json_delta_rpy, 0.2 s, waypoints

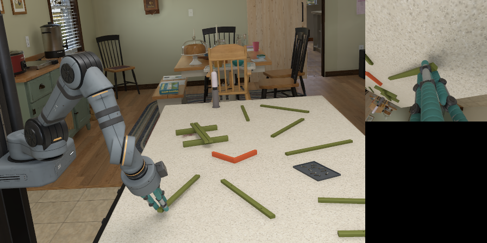R 506 -132 36, 20 55 -81, -27 -76 -59, 21. Base. Camera 707 -1326 631, -9 96 -27, 99 7 -8

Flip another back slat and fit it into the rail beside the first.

{"arm": {"position": {"x": 4.3, "y": 12.3, "z": 38.0}, "rotation": {"roll": 1.4, "pitch": -0.5, "yaw": 0.0}, "grip": 0.00}, "base": {"forward": 0.0, "left": 0.2, "turn_left": 0.0}}
